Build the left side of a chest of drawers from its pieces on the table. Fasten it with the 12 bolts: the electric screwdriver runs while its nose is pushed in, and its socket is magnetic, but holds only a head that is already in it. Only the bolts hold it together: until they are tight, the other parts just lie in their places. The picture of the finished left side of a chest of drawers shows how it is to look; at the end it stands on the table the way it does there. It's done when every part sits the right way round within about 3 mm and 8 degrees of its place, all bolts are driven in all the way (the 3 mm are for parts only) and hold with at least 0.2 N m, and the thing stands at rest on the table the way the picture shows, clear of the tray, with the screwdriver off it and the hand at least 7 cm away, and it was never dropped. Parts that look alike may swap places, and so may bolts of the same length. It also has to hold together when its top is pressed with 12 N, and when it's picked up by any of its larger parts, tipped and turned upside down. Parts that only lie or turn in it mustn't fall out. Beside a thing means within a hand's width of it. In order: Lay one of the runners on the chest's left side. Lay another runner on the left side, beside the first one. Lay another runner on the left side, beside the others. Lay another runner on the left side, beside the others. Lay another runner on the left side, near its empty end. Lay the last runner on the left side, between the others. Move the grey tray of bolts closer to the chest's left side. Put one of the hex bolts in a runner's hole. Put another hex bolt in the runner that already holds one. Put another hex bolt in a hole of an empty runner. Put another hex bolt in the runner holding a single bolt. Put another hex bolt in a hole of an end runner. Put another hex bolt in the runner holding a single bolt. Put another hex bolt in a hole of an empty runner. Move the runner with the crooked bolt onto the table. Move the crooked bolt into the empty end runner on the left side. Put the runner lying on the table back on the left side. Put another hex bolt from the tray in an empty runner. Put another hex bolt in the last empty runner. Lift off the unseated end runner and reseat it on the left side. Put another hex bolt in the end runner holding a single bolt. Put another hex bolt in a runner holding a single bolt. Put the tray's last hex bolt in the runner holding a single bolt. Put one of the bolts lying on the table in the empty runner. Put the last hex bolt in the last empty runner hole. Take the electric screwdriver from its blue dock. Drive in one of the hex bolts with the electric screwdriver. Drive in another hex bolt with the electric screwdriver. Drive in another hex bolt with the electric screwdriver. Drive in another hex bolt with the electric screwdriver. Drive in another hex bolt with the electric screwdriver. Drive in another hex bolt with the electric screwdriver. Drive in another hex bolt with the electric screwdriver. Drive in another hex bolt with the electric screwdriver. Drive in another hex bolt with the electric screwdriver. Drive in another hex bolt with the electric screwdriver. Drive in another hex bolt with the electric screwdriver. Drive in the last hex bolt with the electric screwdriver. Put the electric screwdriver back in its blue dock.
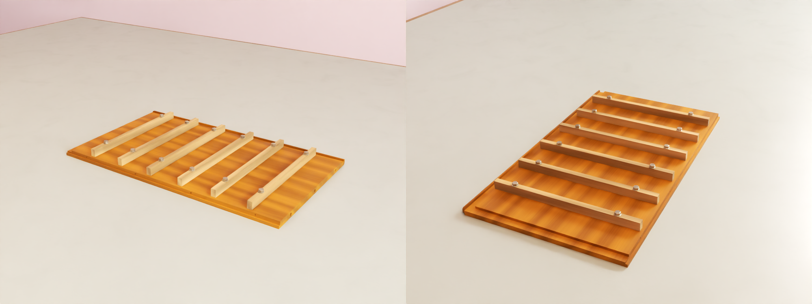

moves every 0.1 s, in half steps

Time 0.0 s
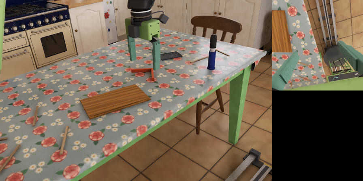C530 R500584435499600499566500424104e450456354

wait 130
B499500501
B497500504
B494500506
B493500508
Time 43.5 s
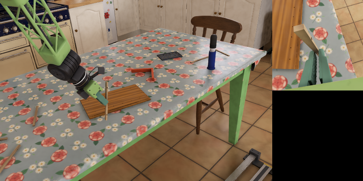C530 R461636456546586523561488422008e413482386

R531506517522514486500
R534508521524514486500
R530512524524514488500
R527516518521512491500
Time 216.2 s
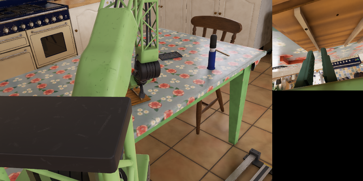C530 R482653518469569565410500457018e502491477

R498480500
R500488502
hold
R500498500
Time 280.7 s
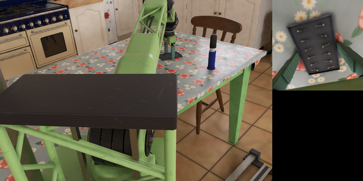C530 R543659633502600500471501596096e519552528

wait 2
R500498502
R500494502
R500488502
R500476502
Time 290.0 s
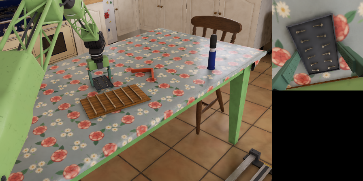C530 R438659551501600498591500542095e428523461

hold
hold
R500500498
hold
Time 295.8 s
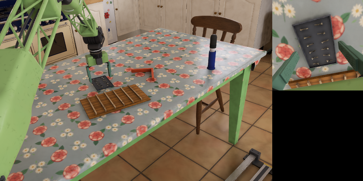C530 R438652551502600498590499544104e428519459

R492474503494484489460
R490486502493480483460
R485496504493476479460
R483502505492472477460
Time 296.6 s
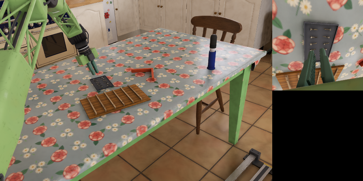C530 R433649553529596494568484571013e413522461

R485504506490472477500
R487504506490472477500
R487504506492470475500
R483500505492470477500
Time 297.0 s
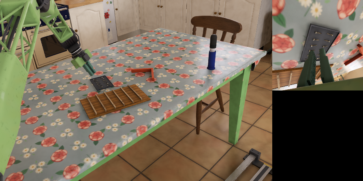C530 R430649554548588497545478586012e405525463

R483500507492472477500
R485502508492472477500
R485504506492470477500
R487504506492470475500
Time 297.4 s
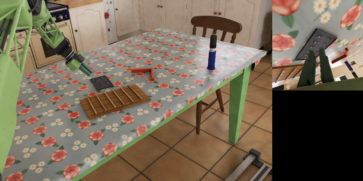C530 R426650556562578504522478595012e397527463

R485504506492472475500
R483504507492472477500
R485502506492472477500
R485502508492472477500
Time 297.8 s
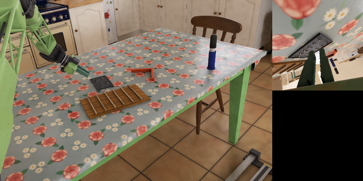C530 R423650557573567513498482598012e390530463

R485504508493474479500
R489500506495478483500
R491500506496486488500
R495500505497492492500
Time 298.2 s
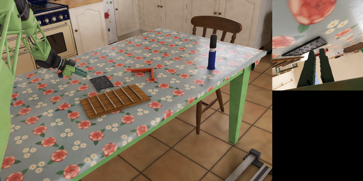C530 R420651559578559522482487597012e386531463

R498500502499496496500
hold
hold
hold
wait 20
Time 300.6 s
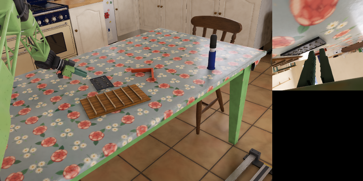C530 R420651559579557524479488597012e385532463

R504502501
R511504502
R519510503
R527514506
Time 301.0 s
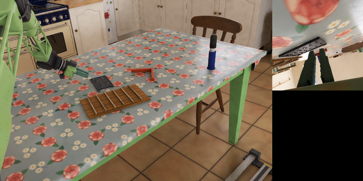C530 R423652560579557524479489597012e387532464

R530518509500498500500
R530518511
R524516508
R517516505
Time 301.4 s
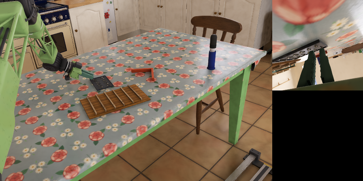C530 R428655562578557524478489597012e390535466

R508512501
R504510499
R502508502
R502508502
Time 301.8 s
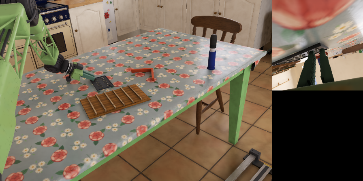C530 R429658562578557524478489597012e391537467

R502506502
R500504500
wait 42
R502502502
hold
hold
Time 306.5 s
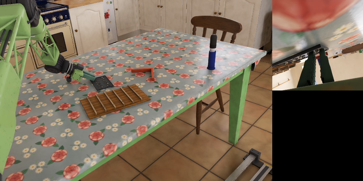C530 R430658562578557524478488597011e391538467

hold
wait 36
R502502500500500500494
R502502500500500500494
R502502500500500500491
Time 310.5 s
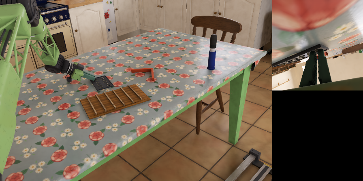C530 R430658562578557525478488597006e392538467

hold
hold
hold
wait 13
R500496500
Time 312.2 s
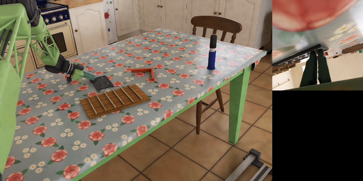C530 R430658562578557525478488597005e392538467

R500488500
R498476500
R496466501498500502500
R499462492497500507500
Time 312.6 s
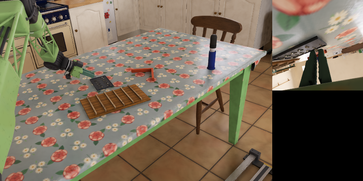C530 R429654562578557524478489597007e392534466

R503464483496500513500
R508474472493500521500
R508486460488502528500
R511492452487502534500
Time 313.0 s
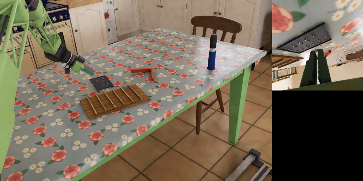C530 R431648555567571520480491598005e396523461

R510498450486500537500
R512500447486500539500
R512500447486500539500
R510500448486500539500
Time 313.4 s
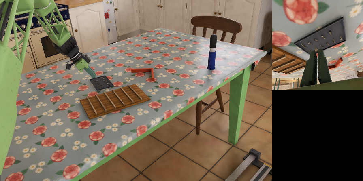C530 R433648544546588513482496598005e407511455

R506502450486502539500
R507504452486502539500
R509504452484500539500
R510504450484500539500
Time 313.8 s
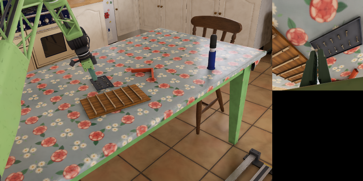C530 R435649534520598502483501598005e418505451

R510502448486500539500
R508500446486500539500
R508502448486500539500
R506500448486500539500
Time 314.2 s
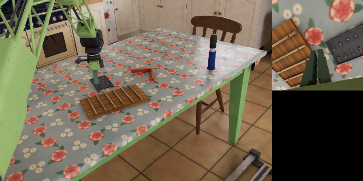C530 R436649524497600494482505598005e430502448

R506500448486500539500
R506500448484500537500
R506502448484500537500
R503506457487500532500
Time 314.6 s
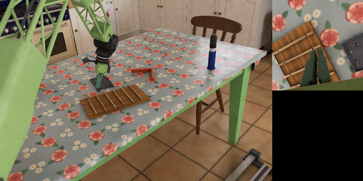C530 R438649512468593483480511597005e442503447

R503512465490502526500
R501520478495500517500
R502522488497500509500
R501518494
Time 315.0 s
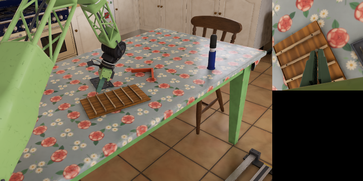C530 R438652508459589480479512597005e448507448

R500514498
R500510500
hold
hold
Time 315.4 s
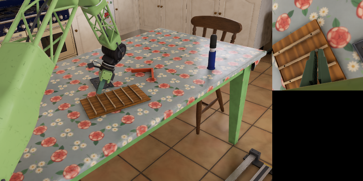C530 R438655508458589480479512597005e448509449

hold
hold
hold
hold
hold
hold
hold
hold
hold
hold
hold
hold
hold
R498500500
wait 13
R500504500
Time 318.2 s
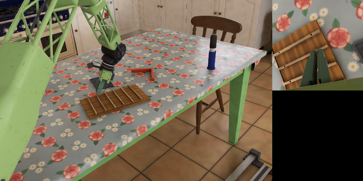C530 R438655508458589480479512597005e448509449

R500506500
R500508500
R500508500
R500508500
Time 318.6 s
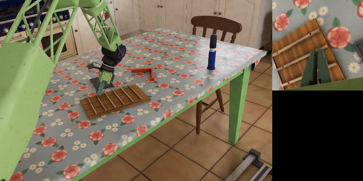C530 R438657508458589480479512597005e448510450

R500508500
R500508500
R500508500
R500508500
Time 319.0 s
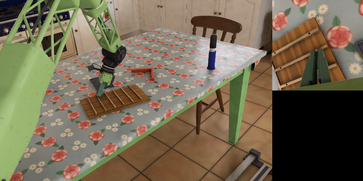C530 R438658508458589480479512597005e448511451

R500506500
R500508500
R500508500
R500510500
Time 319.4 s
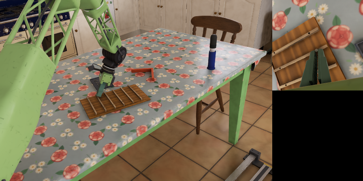C530 R438659508458588480479512597005e448511451

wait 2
R500508498
hold
R500506500
hold
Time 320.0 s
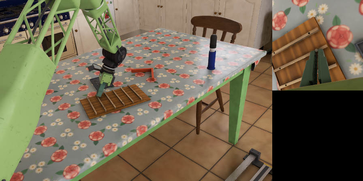C530 R438659508458588480479512597006e449511451

R500508500
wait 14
R500506500
R500502498
R500500498
R500498498
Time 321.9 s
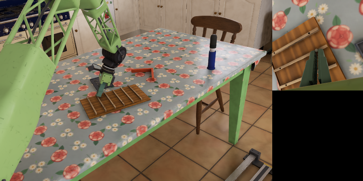C530 R438659508458589480479512597005e448511451

hold
hold
hold
R500500500500500500514
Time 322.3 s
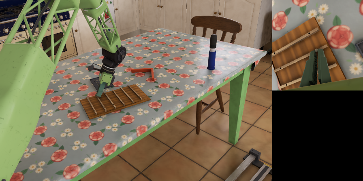C530 R438658508459589480479512597006e448511451

R500500500500500500506
hold
hold
hold
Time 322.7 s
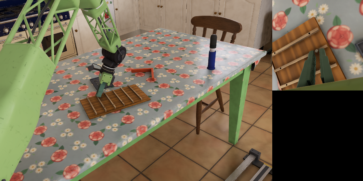C530 R438658508459589480479512597012e448511451

hold
hold
hold
hold
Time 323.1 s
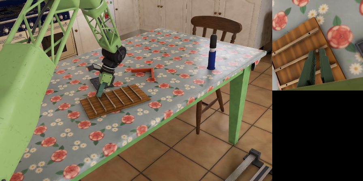C530 R438658508459589480479512597012e448511451

hold
hold
hold
hold
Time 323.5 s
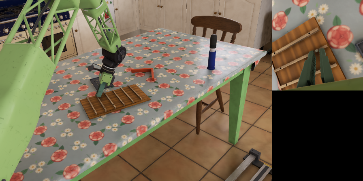C530 R438658508459589480479512597012e448511451

hold
hold
hold
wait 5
R500496502
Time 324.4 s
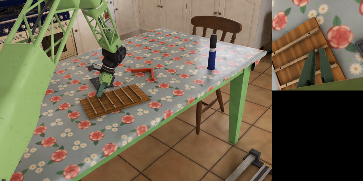C530 R438658508459589480479512597012e448511451

R500490502
R500480502
R500470502501500496500
R499468506502498489500
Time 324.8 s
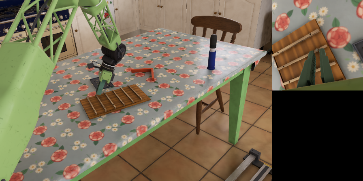C530 R438655508459589480479512597012e447508449

R496474513506498485500
R493486519508496476500
R494494523509496470500
R492502526511496466500
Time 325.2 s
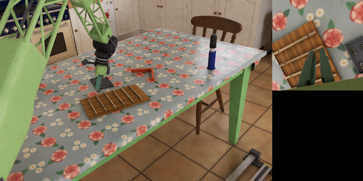C530 R437650512475595484478510597012e440502447

R496506527513496466500
R494502525513496466500
R494502527512496464500
R492504528512496464500
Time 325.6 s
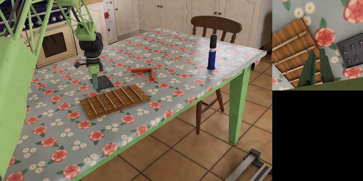C530 R436651517500600492478507597012e429500447

R492504528512496464500
R492502526512496464500
R490502526512494464500
R492502528513494466500
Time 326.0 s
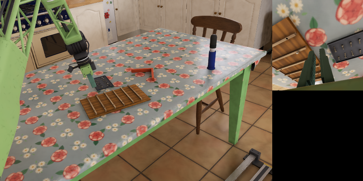C530 R434652523525597502476505597012e417501448

R494502529513496466500
R494500527512496464500
R492498528512496464500
R492498528512496464500
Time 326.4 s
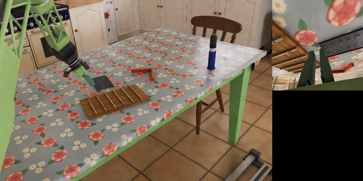C530 R433652529548587511474502597012e407505451

R494500529512496464500
R494500529512496464500
R494500527512496464500
R494498525513496466500
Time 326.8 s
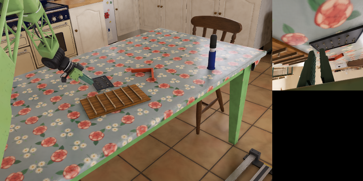C530 R431651534565573519472501596012e397512455

R493498521511496470500
R495500517507496479500
R498500512504498485500
R501500506503500491500
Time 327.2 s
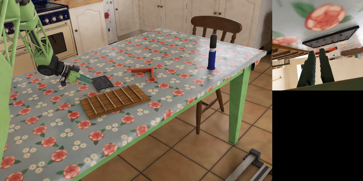C530 R430651539578558525469500595012e391518458

hold
R500498500
hold
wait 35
R502500500
